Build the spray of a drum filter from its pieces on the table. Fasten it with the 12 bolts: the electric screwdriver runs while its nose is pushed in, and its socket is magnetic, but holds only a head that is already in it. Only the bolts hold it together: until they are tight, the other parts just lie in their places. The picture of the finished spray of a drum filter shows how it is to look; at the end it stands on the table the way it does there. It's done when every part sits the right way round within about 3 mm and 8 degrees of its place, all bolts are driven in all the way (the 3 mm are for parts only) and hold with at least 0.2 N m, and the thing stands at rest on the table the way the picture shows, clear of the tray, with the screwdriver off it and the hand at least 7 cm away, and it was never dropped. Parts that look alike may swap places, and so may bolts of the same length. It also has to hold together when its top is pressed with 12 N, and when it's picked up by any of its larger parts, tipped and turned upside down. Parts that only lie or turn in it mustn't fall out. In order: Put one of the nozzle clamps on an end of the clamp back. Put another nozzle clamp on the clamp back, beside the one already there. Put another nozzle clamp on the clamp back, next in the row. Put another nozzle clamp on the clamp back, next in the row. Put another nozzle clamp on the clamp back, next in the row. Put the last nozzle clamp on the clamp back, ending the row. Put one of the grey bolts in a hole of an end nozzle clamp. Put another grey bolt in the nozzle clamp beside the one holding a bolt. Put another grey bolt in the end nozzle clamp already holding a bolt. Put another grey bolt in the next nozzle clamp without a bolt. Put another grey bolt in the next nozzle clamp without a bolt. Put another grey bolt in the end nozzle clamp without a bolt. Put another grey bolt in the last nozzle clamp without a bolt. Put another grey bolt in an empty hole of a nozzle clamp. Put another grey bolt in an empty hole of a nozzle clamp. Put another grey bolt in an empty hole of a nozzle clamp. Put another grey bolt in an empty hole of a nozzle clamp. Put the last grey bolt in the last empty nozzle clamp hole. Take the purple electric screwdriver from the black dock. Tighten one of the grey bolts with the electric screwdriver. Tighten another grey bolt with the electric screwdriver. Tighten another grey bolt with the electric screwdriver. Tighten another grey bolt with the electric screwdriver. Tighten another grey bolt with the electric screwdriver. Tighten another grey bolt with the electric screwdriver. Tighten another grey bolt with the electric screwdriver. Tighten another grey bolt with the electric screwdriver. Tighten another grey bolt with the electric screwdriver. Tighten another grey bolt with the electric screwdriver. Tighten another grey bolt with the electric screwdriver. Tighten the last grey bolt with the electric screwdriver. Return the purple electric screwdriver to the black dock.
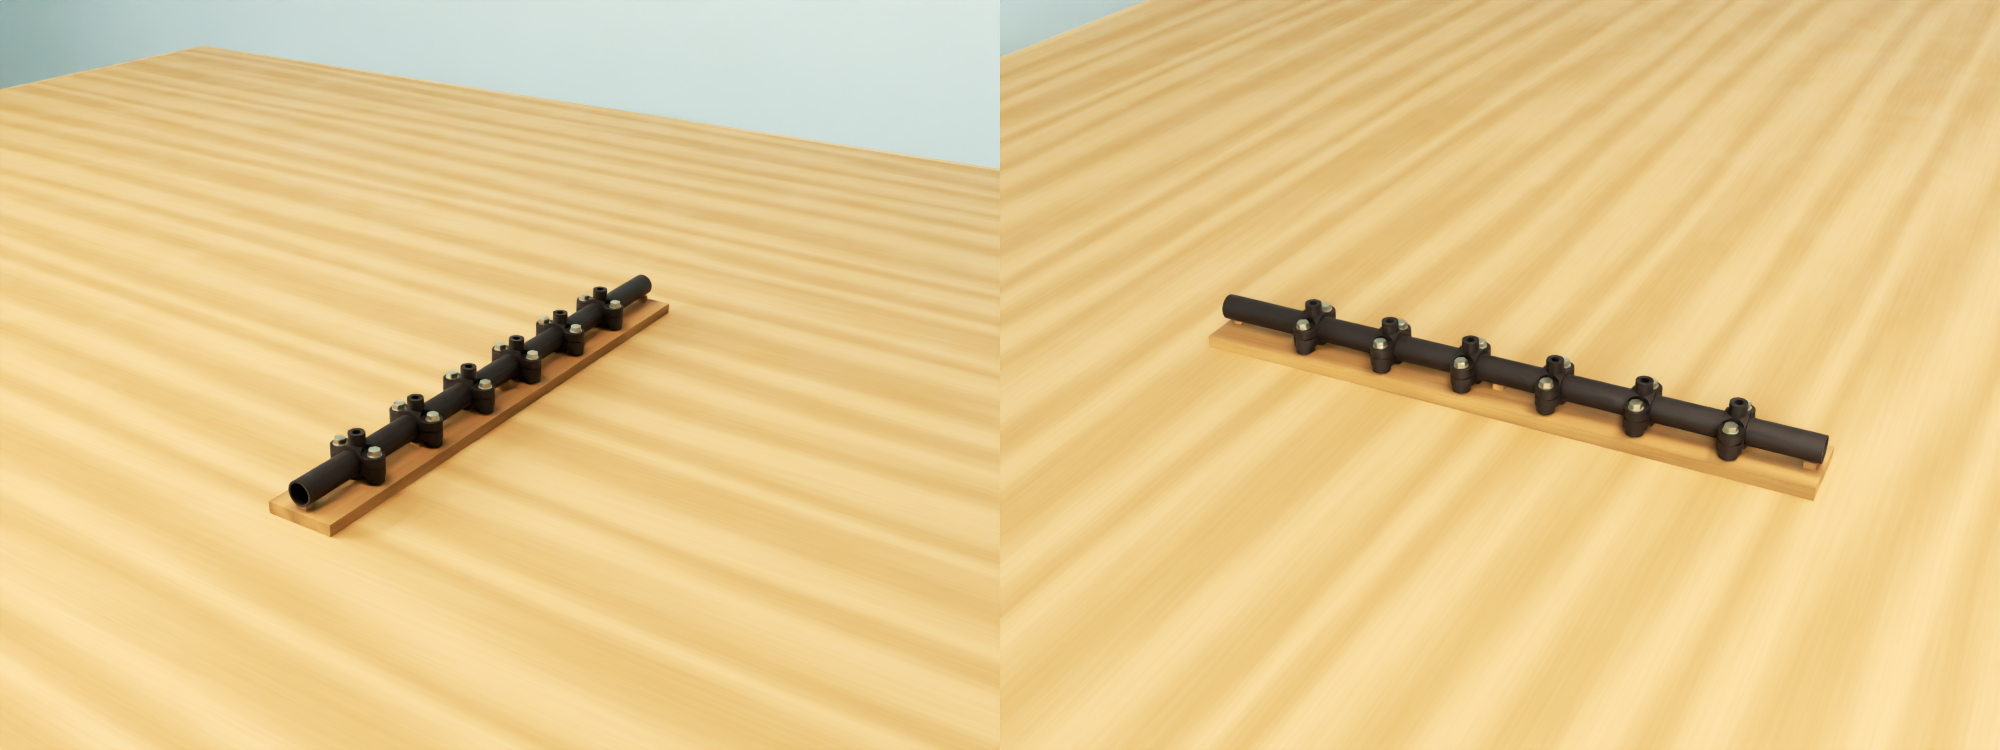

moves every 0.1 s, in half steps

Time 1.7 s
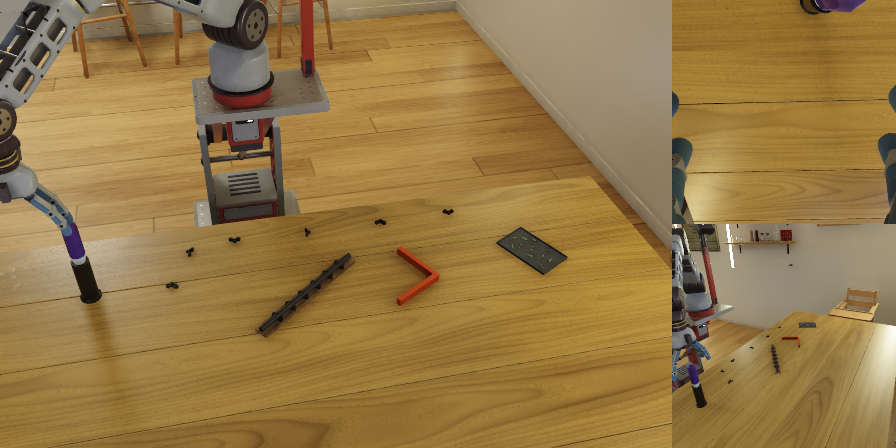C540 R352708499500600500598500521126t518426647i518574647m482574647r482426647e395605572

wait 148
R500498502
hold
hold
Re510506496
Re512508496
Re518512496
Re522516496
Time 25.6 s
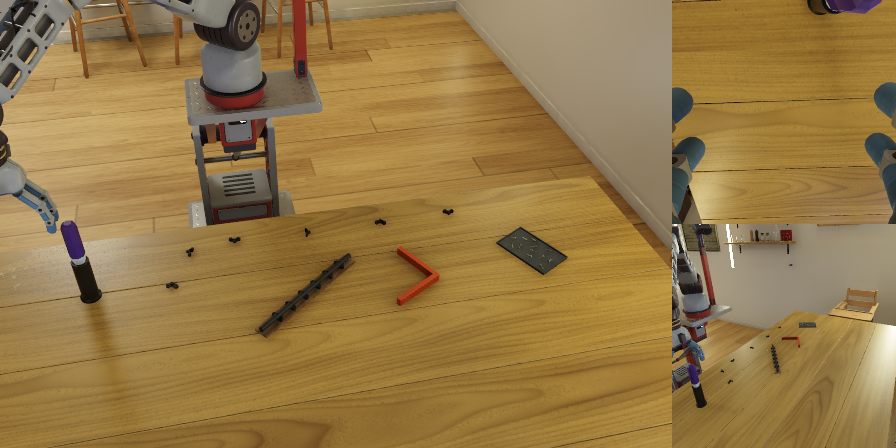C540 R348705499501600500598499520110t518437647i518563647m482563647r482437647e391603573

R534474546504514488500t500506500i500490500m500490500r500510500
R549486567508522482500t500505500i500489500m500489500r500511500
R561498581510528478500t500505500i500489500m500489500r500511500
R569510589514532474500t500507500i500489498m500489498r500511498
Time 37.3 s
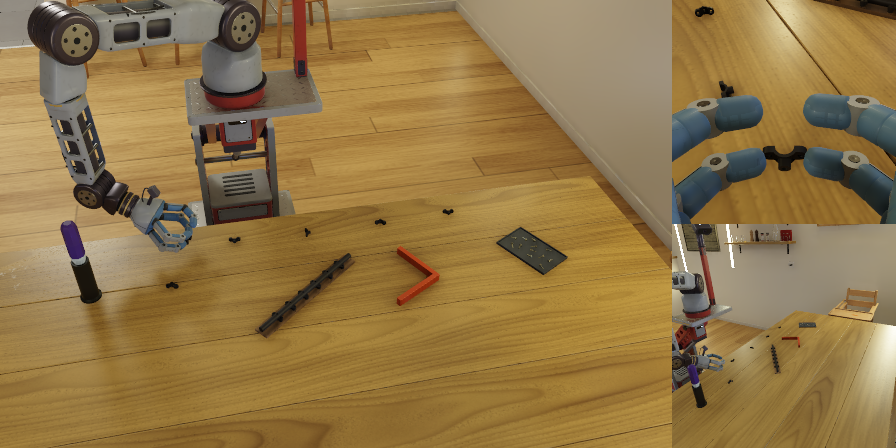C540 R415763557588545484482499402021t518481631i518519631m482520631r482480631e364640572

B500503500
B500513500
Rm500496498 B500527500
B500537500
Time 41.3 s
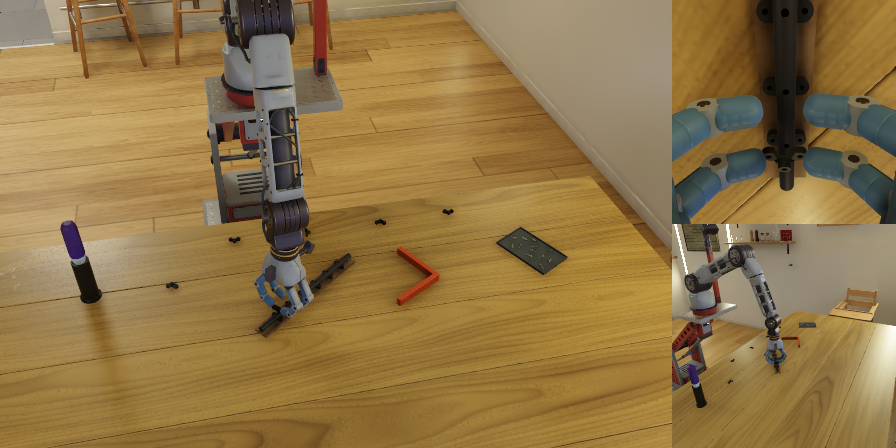C540 R473771507494600492578500438021t518481631i518519631m482519631r482481631e468624554

hold
hold
R500500500
Rm500493498
Rr500508497
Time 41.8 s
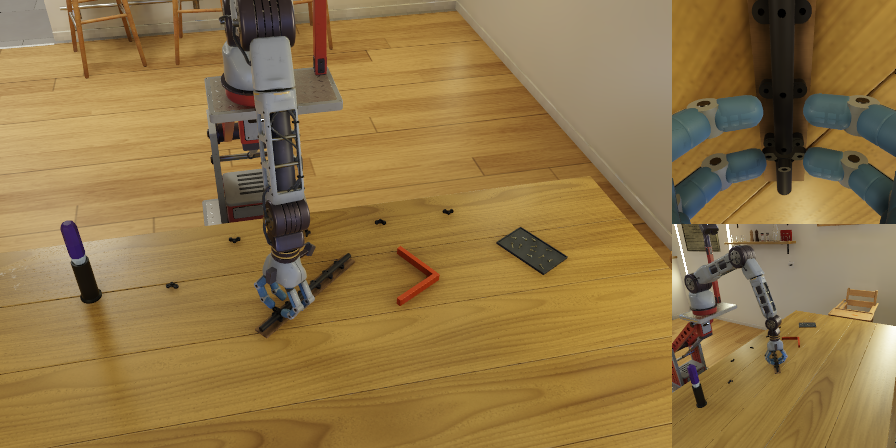C540 R474772507494599492578500438021t518481631i518519631m482519631r482481630e468625554

hold
Rm500492497
Rm500492496r500507497
hold
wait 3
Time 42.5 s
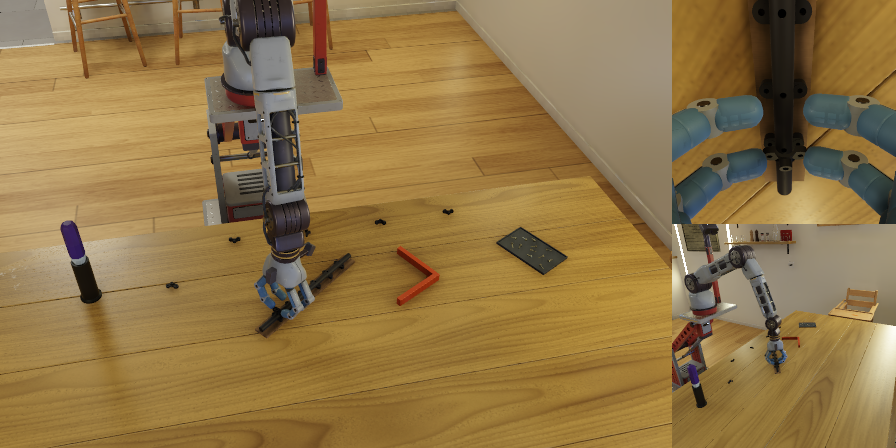C540 R473772507494599492578500438021t518481631i518519631m482520631r482481631e468625554

Rm500492495
hold
Rm500491495
hold
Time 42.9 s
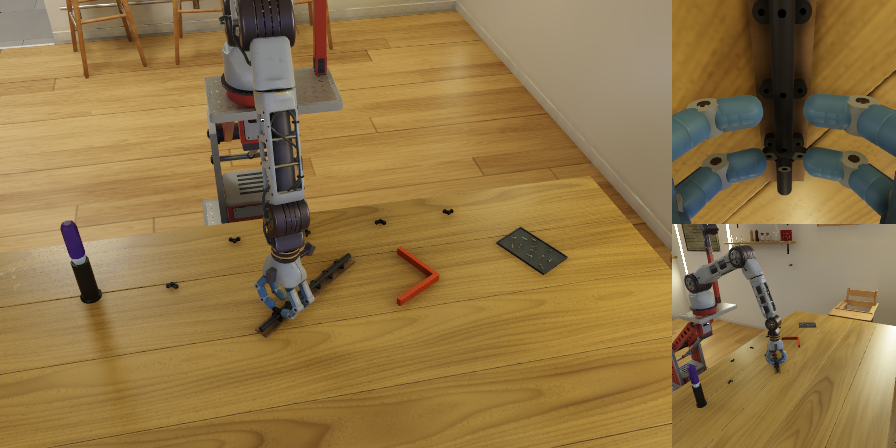C540 R473772507494599492578500438021t518481631i518519631m482519631r482481631e468625554

hold
hold
Rr500507496
hold
hold
hold
hold
Rr500508496
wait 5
R498504498
R498506498498500500500
R496508498
R498506500498500498500r500509496
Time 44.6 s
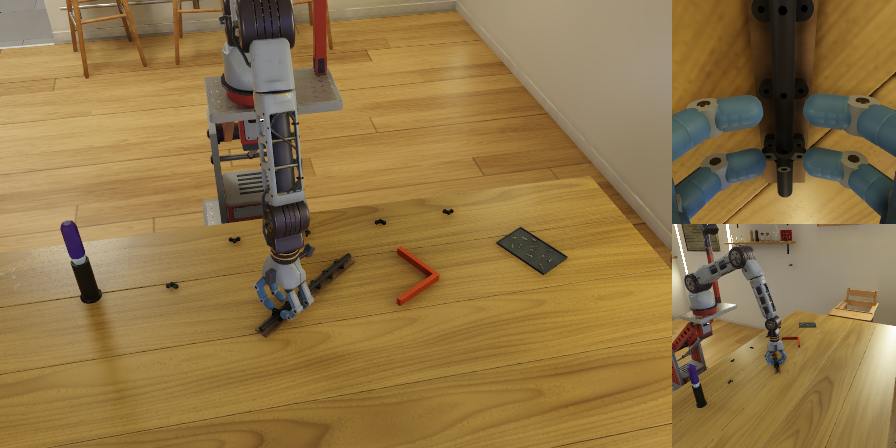C540 R473773507494599491578499438021t518481631i518519631m482519630r482480631e468626553

R498506498
R498504500
R498504498
R500504500m500491496
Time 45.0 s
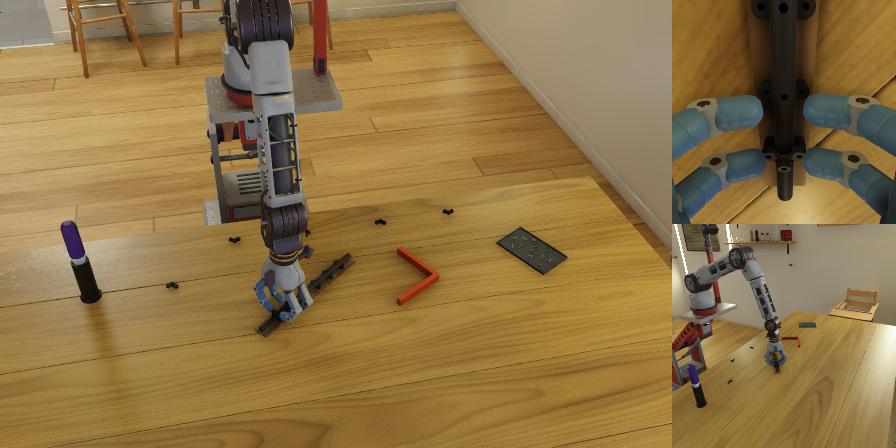C540 R473774507495599491578498438021t518481631i518519631m482519630r482480631e468627553

R500504500
R500504500
hold
hold
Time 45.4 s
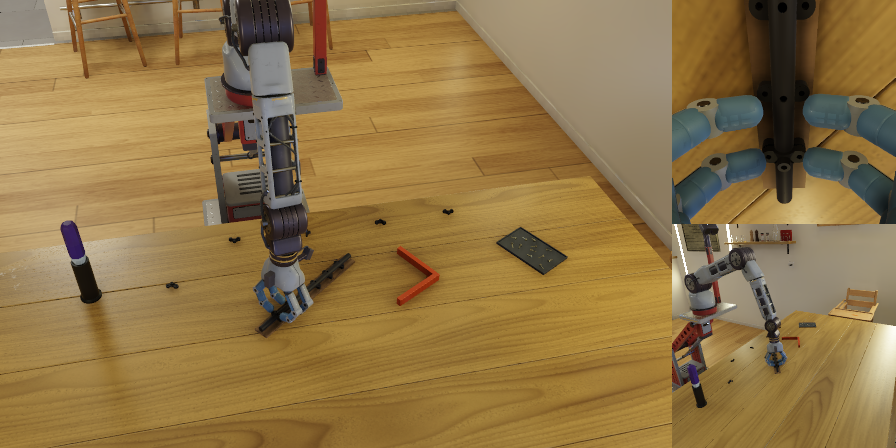C540 R473775506495599491578498438021t518481631i518519630m482519630r482480631e468627553

hold
hold
hold
Ri500501501
hold
Rr500510496
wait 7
Rt500499500i500502502r500509496
Rt500498500i500503502m500492497r500508496
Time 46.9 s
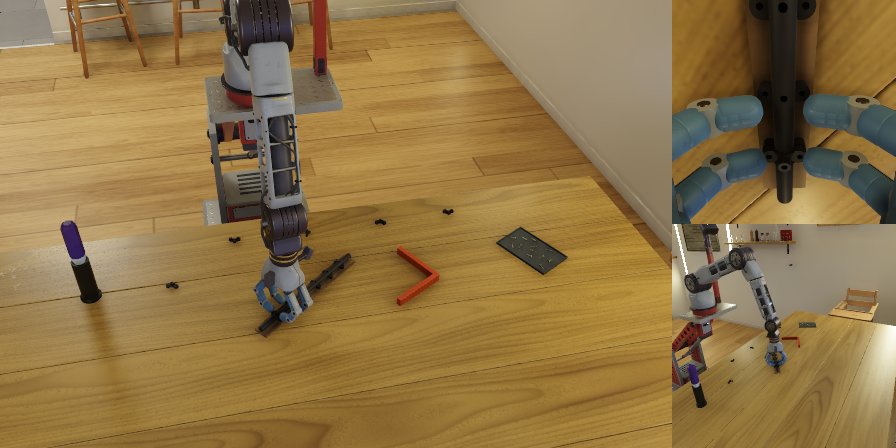C540 R473775506495599491578498438022t518481631i518519630m482519631r482481631e468627553

Rt500499500
Rt500498500i500506502m500495497r500506496
Rt500498500i500506501r500505496
hold
